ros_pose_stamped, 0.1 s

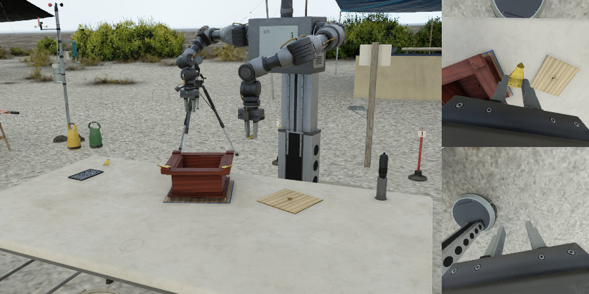R 122 -597 237, 0 0 -100, 0 -100 0, 43. L 487 73 240, -1 1 -100, 1 100 1, 28. Base. Camera 2095 1122 698, -77 -58 -26, -60 80 -2
right_pose: {position: {x: 0.1225, y: -0.5966, z: 0.2370}, orientation: {x: -1.000, y: 0.001, z: 0.000, w: 0.002}}
right_gripper: {position: 0.0435}
left_pose: {position: {x: 0.4869, y: 0.0729, z: 0.2397}, orientation: {x: -0.005, y: -1.000, z: -0.004, w: 0.005}}
left_gripper: {position: 0.0284}
base: {forward: 0.0000, left: 0.0000, turn_left: 0.000}

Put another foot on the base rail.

right_pose: {position: {x: 0.1074, y: -0.5983, z: 0.2377}, orientation: {x: -1.000, y: 0.014, z: 0.000, w: 0.002}}
left_pose: {position: {x: 0.4910, y: 0.0606, z: 0.2385}, orientation: {x: -0.018, y: -1.000, z: -0.004, w: 0.005}}
left_gripper: {position: 0.0003}
base: {forward: 0.0001, left: 0.0000, turn_left: -0.112}
